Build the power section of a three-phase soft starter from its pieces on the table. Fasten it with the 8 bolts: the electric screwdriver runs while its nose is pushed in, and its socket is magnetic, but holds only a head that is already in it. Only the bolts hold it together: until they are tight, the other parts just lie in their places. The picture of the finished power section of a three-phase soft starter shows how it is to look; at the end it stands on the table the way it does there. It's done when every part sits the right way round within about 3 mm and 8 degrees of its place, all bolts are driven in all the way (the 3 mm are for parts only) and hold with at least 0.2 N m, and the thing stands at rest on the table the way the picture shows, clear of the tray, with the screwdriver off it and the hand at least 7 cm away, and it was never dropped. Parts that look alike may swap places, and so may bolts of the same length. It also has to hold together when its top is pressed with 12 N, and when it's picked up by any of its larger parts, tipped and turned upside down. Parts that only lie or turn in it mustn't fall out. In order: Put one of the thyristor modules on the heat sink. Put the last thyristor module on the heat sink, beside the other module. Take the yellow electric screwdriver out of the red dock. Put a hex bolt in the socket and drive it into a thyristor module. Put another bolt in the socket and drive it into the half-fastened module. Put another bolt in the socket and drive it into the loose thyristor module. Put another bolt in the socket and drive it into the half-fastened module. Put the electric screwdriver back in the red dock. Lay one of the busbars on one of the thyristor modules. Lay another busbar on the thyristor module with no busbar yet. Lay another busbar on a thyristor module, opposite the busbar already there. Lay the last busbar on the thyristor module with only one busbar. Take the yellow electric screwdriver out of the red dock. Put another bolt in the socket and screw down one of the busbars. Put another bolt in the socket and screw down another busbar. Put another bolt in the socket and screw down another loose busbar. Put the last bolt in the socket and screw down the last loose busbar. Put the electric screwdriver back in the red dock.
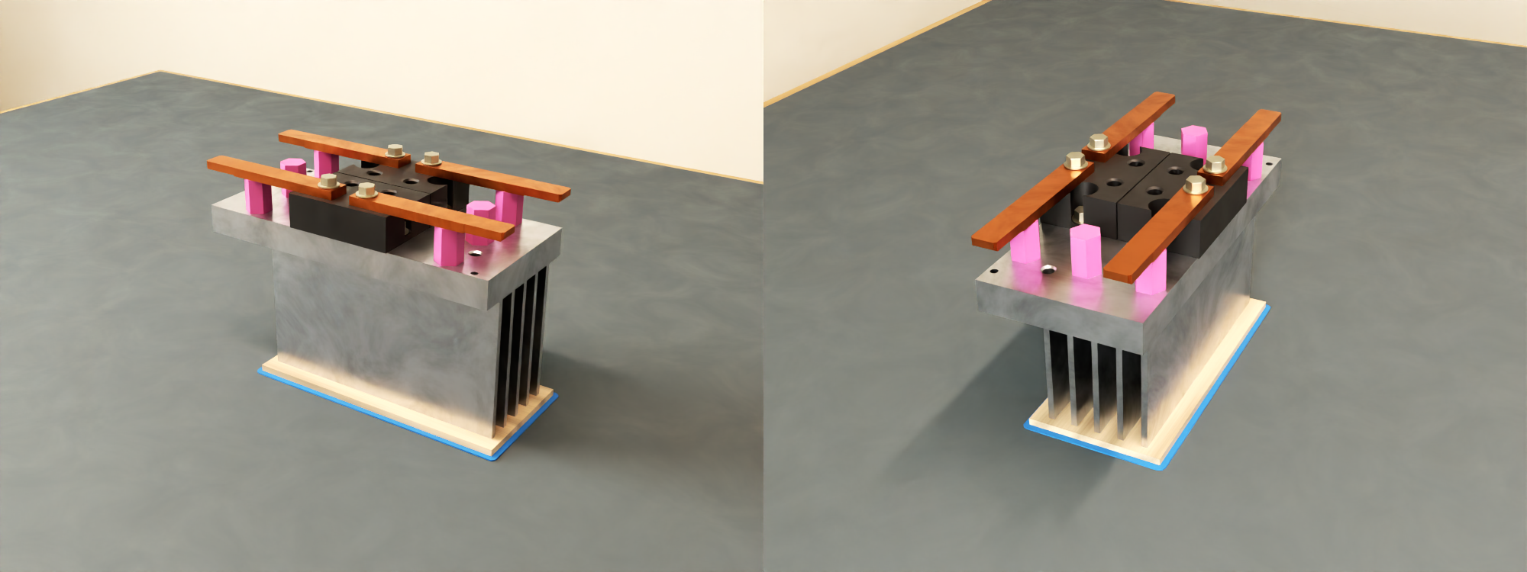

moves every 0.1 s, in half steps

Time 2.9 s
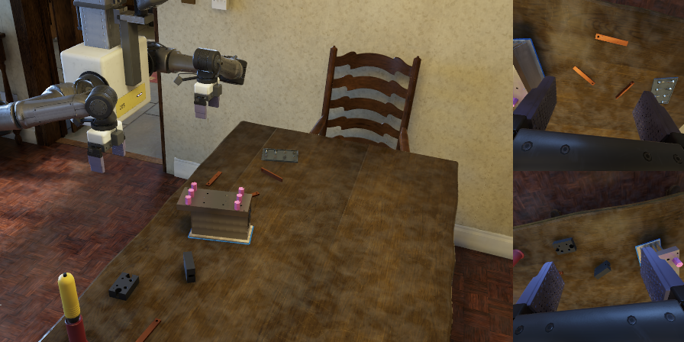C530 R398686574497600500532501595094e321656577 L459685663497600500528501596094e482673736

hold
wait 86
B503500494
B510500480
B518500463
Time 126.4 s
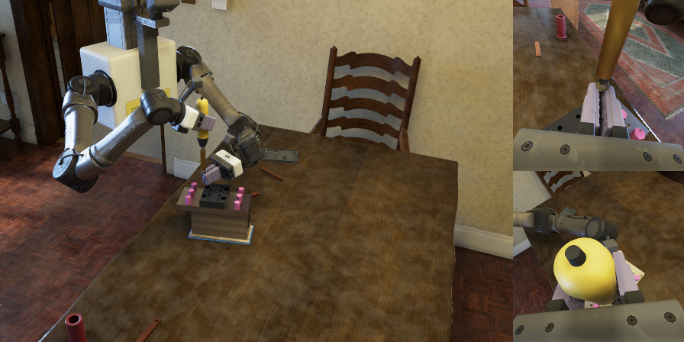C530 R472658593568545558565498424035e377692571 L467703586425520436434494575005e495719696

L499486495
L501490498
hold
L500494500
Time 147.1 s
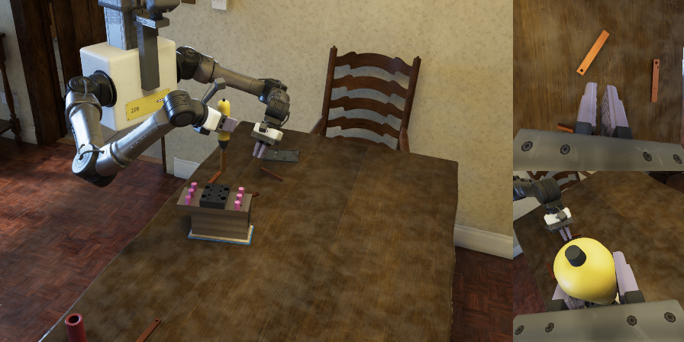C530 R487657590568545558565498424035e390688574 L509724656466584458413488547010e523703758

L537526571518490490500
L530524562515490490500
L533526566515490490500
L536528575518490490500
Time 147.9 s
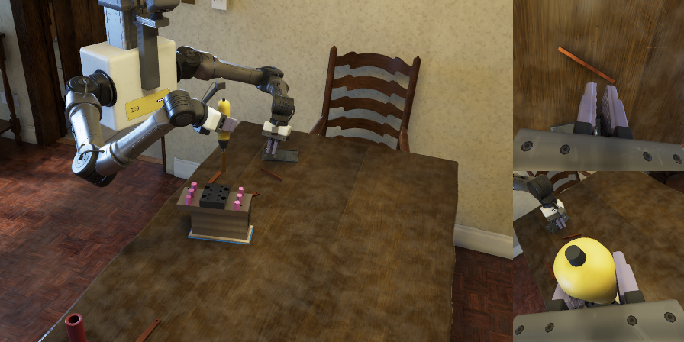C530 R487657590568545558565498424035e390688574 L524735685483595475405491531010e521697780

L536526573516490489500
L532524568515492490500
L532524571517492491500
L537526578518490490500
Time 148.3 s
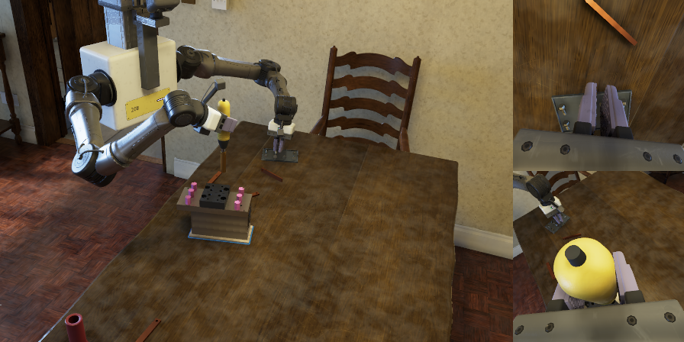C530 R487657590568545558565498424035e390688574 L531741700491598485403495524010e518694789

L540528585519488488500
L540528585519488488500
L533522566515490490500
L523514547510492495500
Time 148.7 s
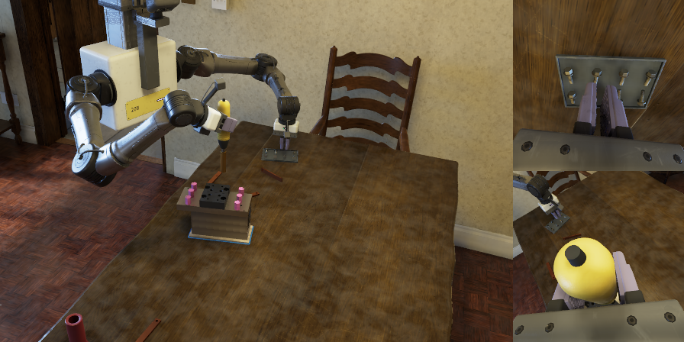C530 R487658591568545558565498424035e390688574 L539747717500600497401500515010e514690798

L512508523
hold
hold
hold
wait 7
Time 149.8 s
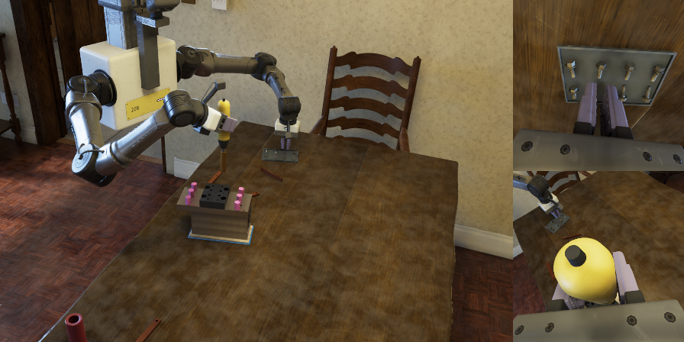C530 R487657590568545558565498424035e390688574 L540747719500600499401500514010e513690799

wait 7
L500506500
L502520501
L502530501
L500534500
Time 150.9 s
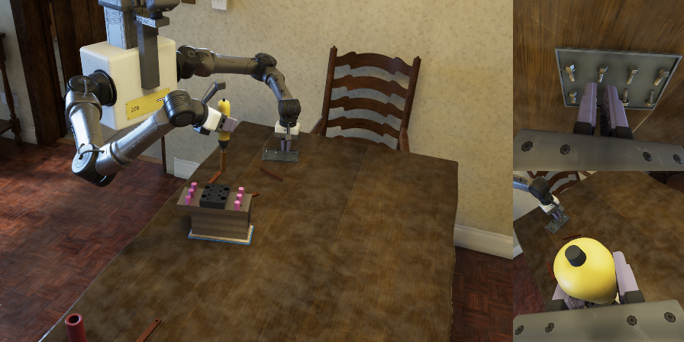C530 R487658590568545558565498424035e390688574 L540751719500600499401500514010e513691799

L500530500
L500526500
L500520500
L500518500
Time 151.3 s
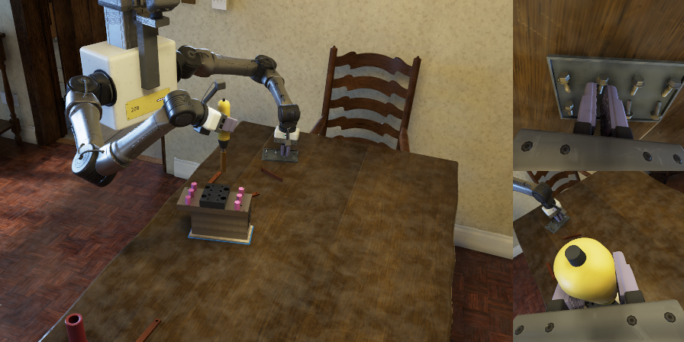C530 R487657590568545558565498424035e390688574 L540756719500600499401500514010e513693798

L501512498
L500506496
L500502493
hold
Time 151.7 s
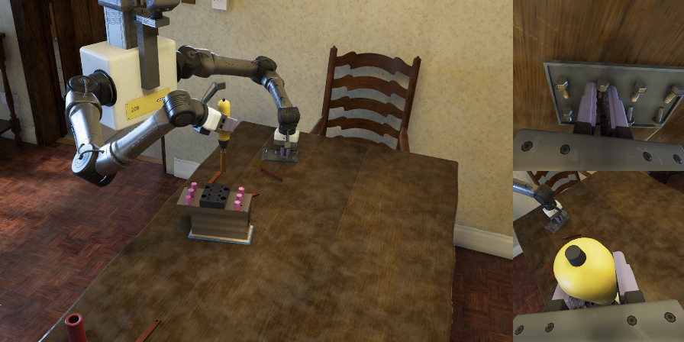C530 R487657590568545558565498424035e390688574 L540758719500600499401500514010e513694797

hold
L500498500500500500490
hold
hold
hold
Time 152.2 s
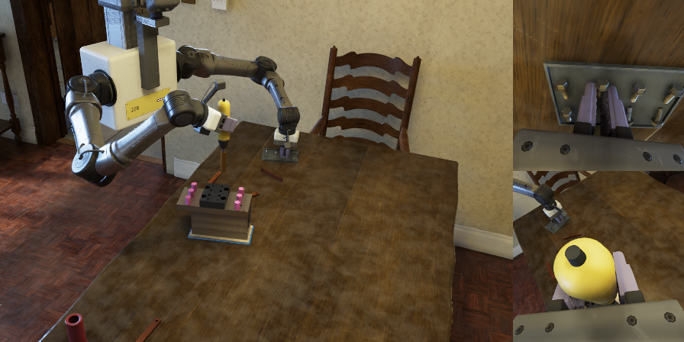C530 R487657590568545558565498424035e390688574 L540758719500600499401500514006e513694797

hold
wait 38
L500498500
L500482500
L499462495
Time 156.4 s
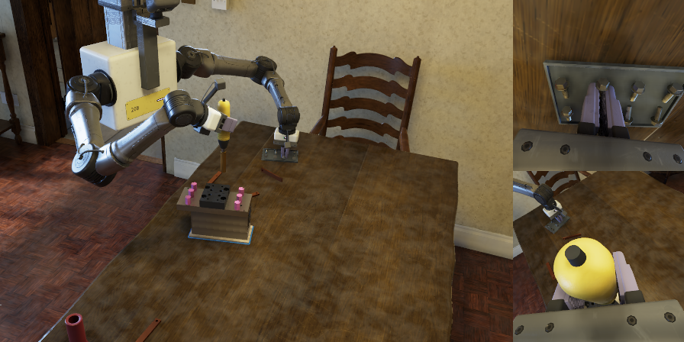C530 R487657590568545558565498424035e390688574 L540758719500600499401500514005e513693798

L492448474493502503500
L480448448486506508500e512492484
L469456420478510513500
L464464404475512515500
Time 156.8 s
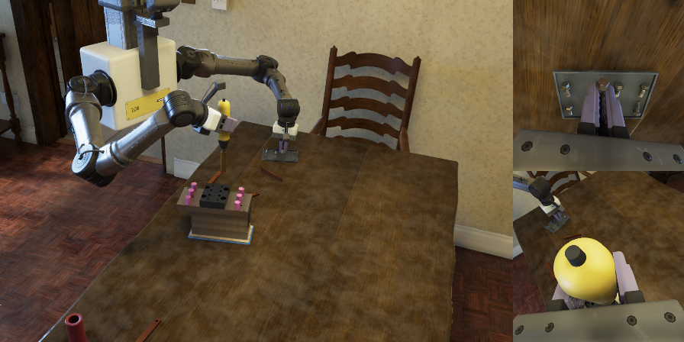C530 R487658591568545558565498424035e390688574 L536747709496599490402497518005e516692795

L466472405477510514500
L471476417480510514500
L473478425481510512500
L472478427479508511500
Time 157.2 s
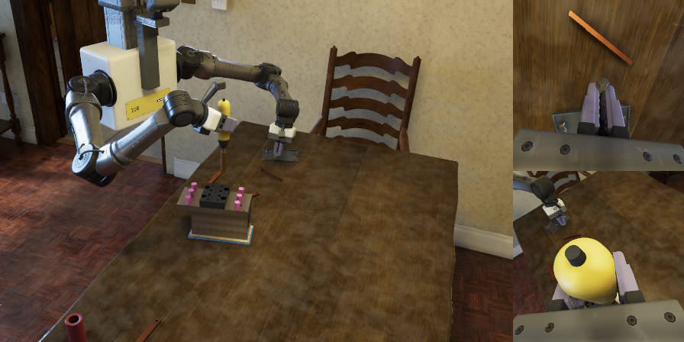C530 R487657591568545558565498424035e390688574 L529741692485596476404491526005e519697785

L471478424479508511500
L471478424479510511500e511514455
L473478425481510512500
L475478429481508512500
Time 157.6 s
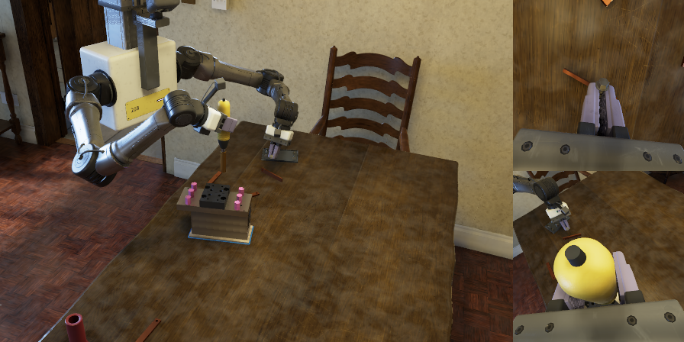C530 R487657590568545558565498424035e390688574 L523736676475590465407488534005e521700776

L472476427481508512500
L469474423479510511500
L470474426479510511500
L474478431481508512500
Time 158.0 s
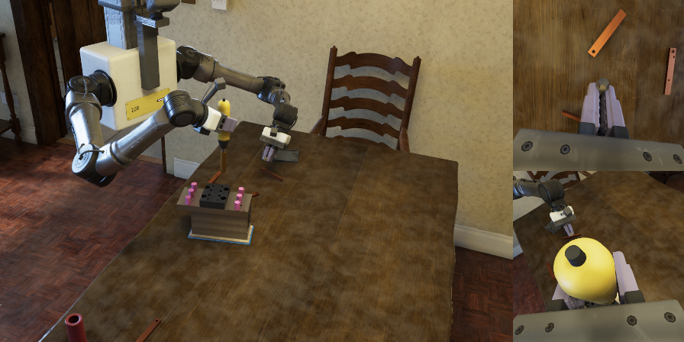C530 R487657590568545558565498424035e390688574 L517731661465582455410485542005e522704765

L472476427481508512500
L470474419478510513500
L471474424479510511500
L476478432482508510500
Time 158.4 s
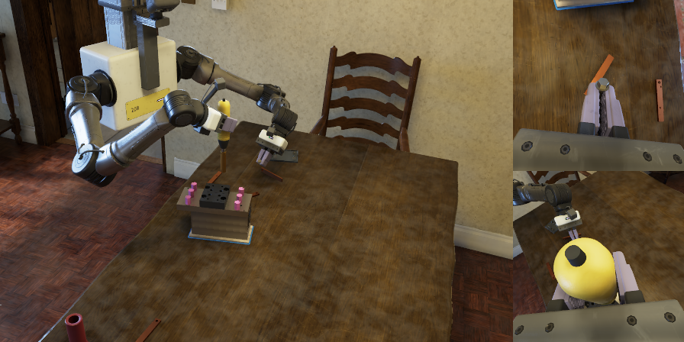C530 R487657590568545558565498424035e390688574 L512726647456573447414484549005e521709753

L472478430482508510500e495512443
L469476420478508513500
L469474423478508513500
L474478431482508510500
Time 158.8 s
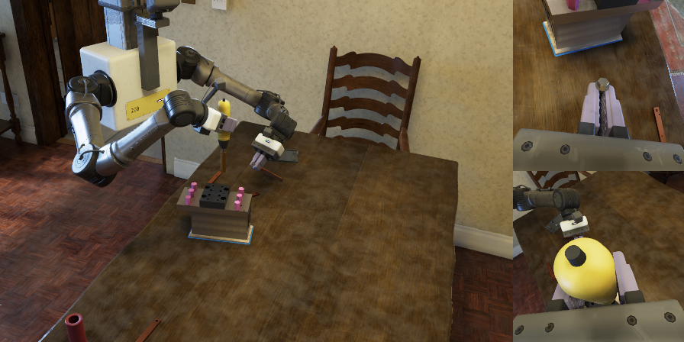C530 R487657590568545558565498424035e390688574 L506721632447561441419484556005e519712740

L472476430482508510500
L470472421478510513500
L471474424478510513500
L474478431482508510500
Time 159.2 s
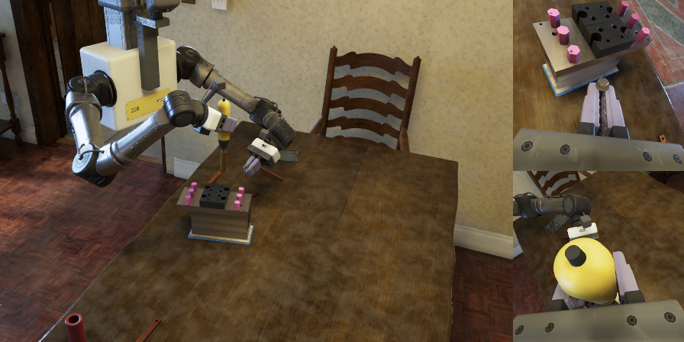C530 R487657590568545558565498424035e390688574 L499715616437546437425486565005e515714725

L472476430482508510500
L470472419478508513500
L466468409476510513500
L464466408476510513500
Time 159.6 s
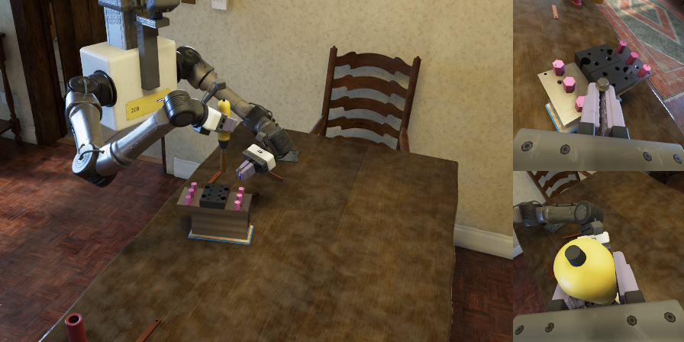C530 R487658590568545558565498424035e390688574 L493709600430531436430490571005e507715709

L463474422479508511500
L463484438486504508500
L466494456
L470498468
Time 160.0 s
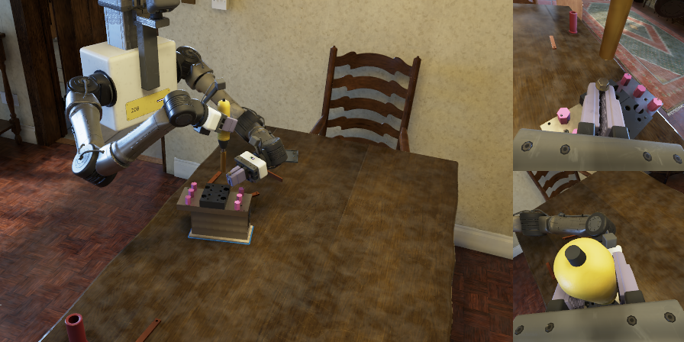C530 R487658590568545558565498424035e390688574 L485705587426520436434493575005e499713696

L481500484500500500500
hold
hold
hold
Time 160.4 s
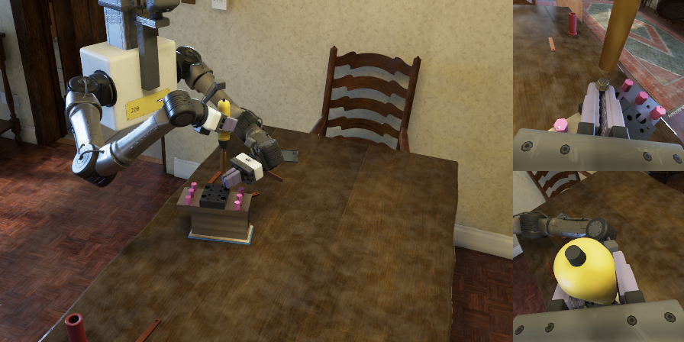C530 R487657590568545558565498424035e390688574 L483705585426520436434493575005e498713694

hold
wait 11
L499496497
L494492494e504488498
L491488492
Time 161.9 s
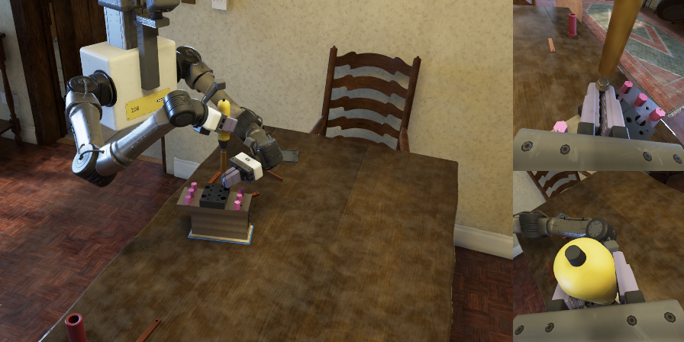C530 R487657591568545558565498424035e390688574 L482704584426520436434493575005e498712694

L494486494
L497488498
hold
hold
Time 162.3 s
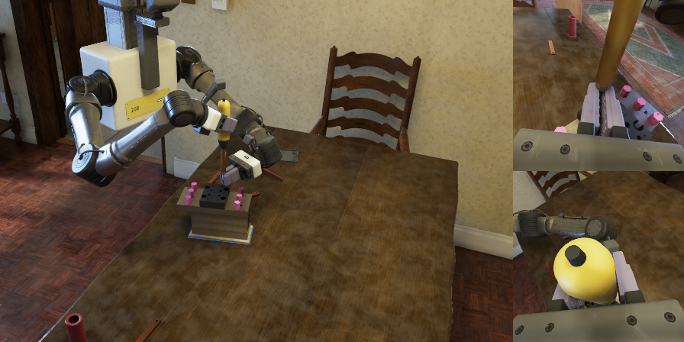C530 R487658590568545558565498424035e390688574 L482702584426520436434493575005e498711693

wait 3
L500498500
L500496500
L501494498
L501492498
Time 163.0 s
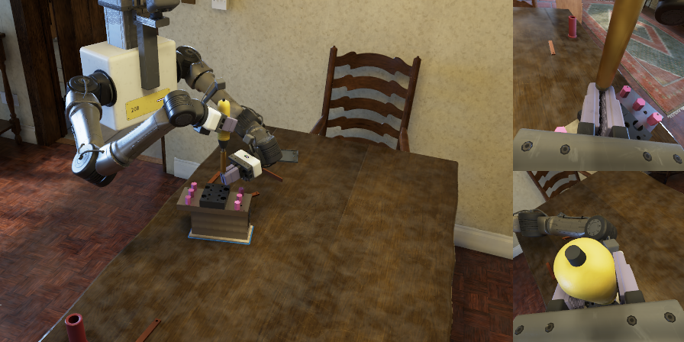C530 R487657590568545558565498424035e390688574 L482701584426520436434493575005e498710693

L500492500
L500492500500500500500
hold
L501492498
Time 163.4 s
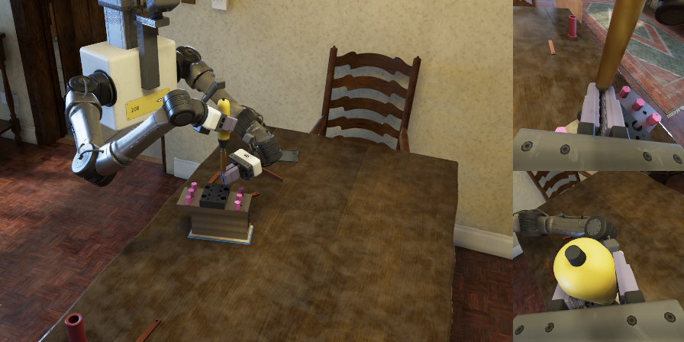C530 R487657590568544558565498424035e390688574 L482701584426521436434493575005e499710693

hold
L500492500
L500492500
L500492500
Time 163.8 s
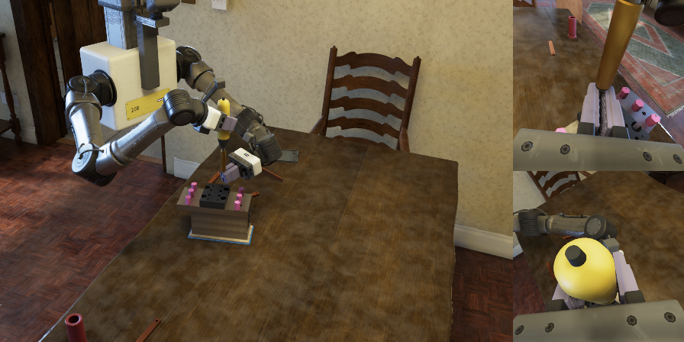C530 R487657590568545558565498424035e390688574 L482700584426521436434493575005e499709693

L500492500
L500496500
L500498500
L500504500
L500506500
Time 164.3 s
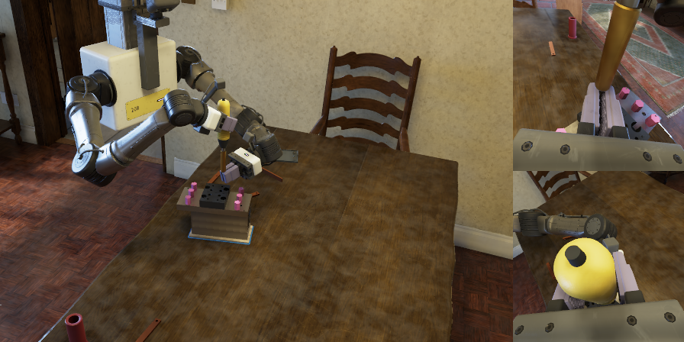C530 R487657590568545558565499424035e390688574 L482700584426520436434493575005e499710693

hold
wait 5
L501502498500500500514
L501502498500500500510
hold
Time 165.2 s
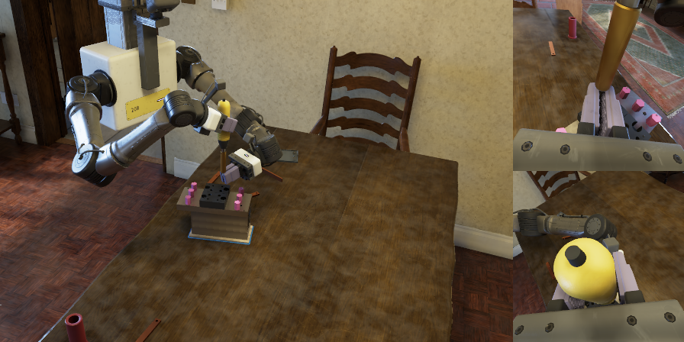C530 R487658590568545558565498424035e390688574 L482700584426520436434493575005e498710693

hold
hold
hold
L502500501
L513500510
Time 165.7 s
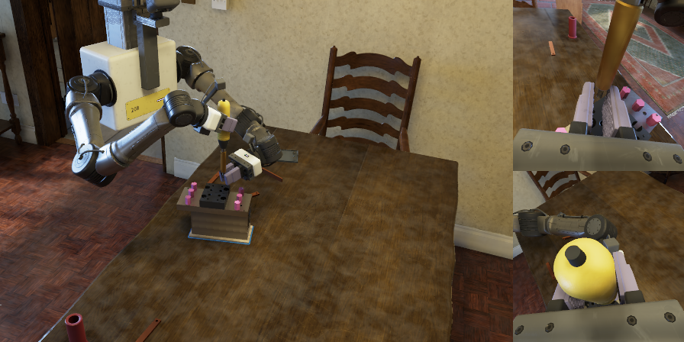C530 R487657590568545558565498424035e390688574 L482701584426520436434493575015e498710693

R500502500 L527500521502500497500
R500512500 L540498534508500491500
R500526500 L546496539515500483500
R500540500 L548496541518500478500
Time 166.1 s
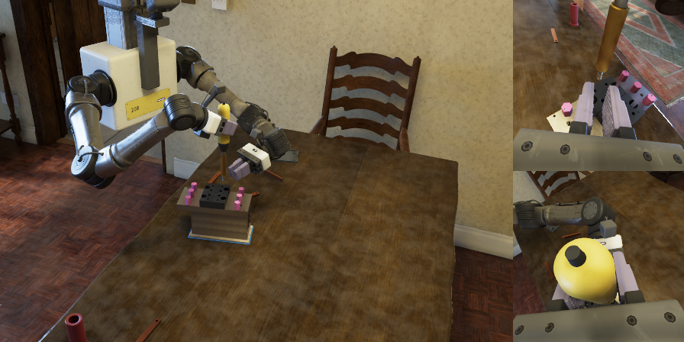C530 R487660591568545558565498424035e389690574 L489700590427528438434493574015e503708698

R498550499 L545498538519500476500
R498552499 L535498531517502480500
R501548498 L524498522513502487500
R501538498 L511498509507500492500
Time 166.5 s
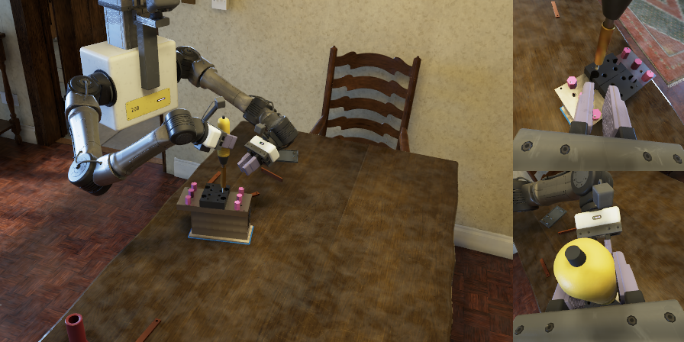C530 R487671591568545558565498424035e386696575 L496700596432545442433494574015e509702702

R501526498
R500514500 L500498500
hold
hold
hold
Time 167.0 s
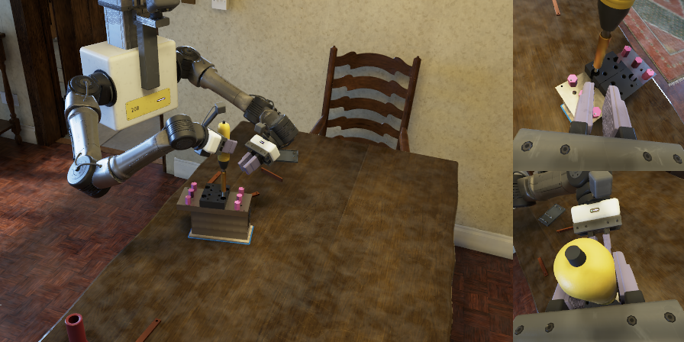C530 R487675591568545558565498424035e385698575 L496700596433546442433494574015e510701702

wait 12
R498502499
R498508499
R498518499
R500524500
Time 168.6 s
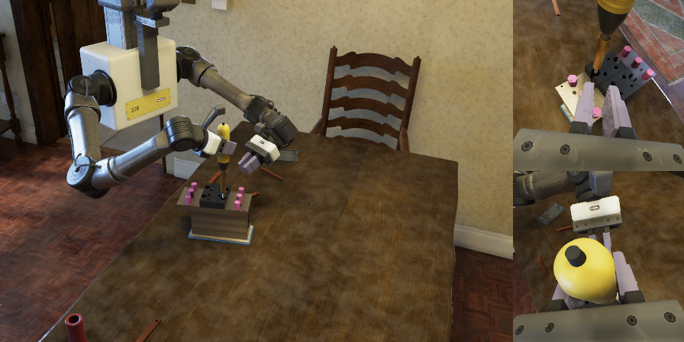C530 R487676591568545558565498424035e385700575 L496700596433546442433494574015e510701702

R501524498
R501518498
R501512498
R500510500
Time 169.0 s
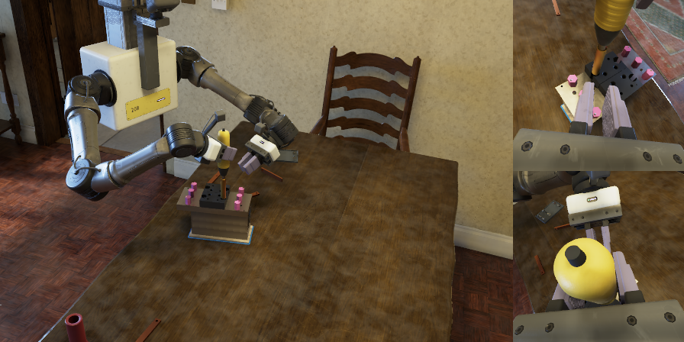C530 R487681590568545558565498424035e384702576 L496700596433546442433494574015e510701702

hold
hold
hold
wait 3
R500502500
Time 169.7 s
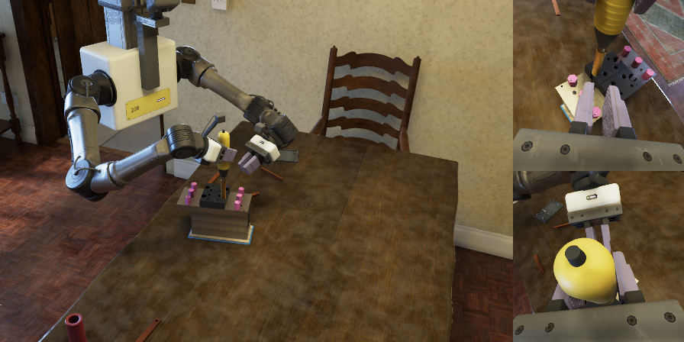C530 R487682591568545558565498424035e383702576 L496700596433546442433494574015e510701702

R500508500
R498510499
R498508499
R501508498
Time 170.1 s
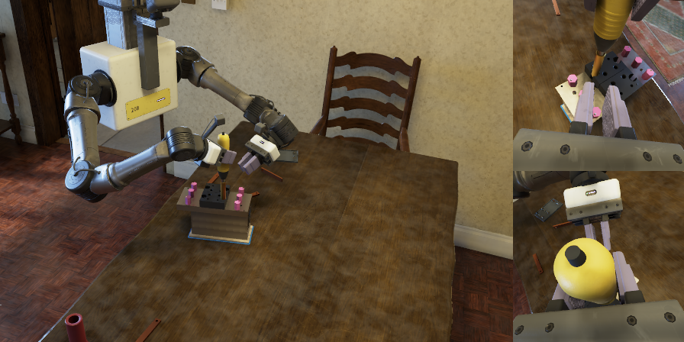C530 R487684591568545558565498424035e383703576 L496700596433546442433494574015e510701702

R501508498
R500508500
R500506500
R500508500
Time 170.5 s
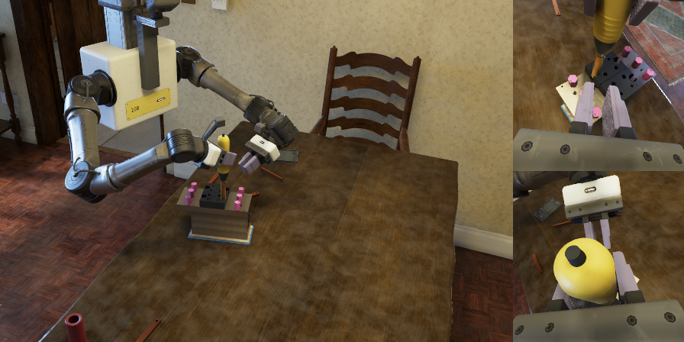C530 R487685590568545558565499424035e382704576 L496700596433546442433494574015e510701702

R500510500
R500510500
hold
R502510501
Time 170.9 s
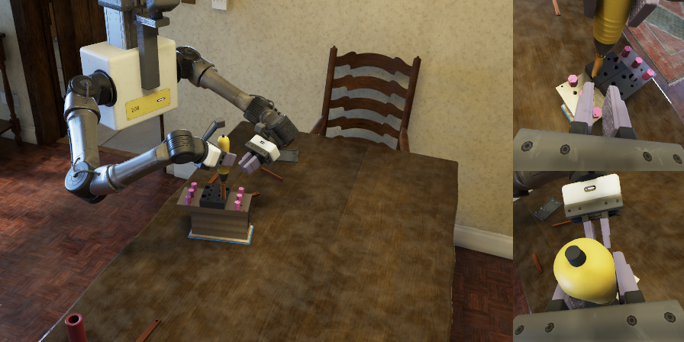C530 R487685590568544558565499424035e382704576 L496700596433546442433494574015e510701702

hold
hold
R500508500
R500510500
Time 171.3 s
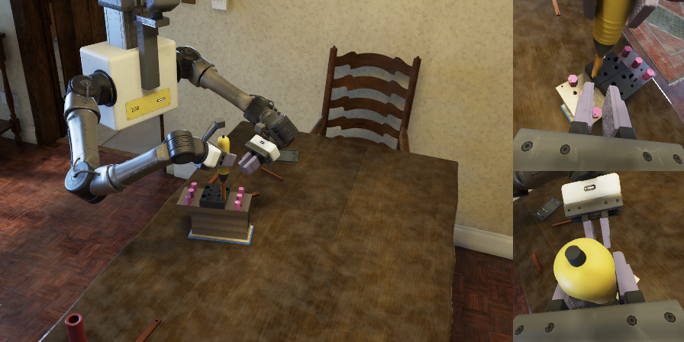C530 R487686590568544558565499424035e382704576 L496700596433546442433494574015e510701702

hold
hold
R502510501
hold
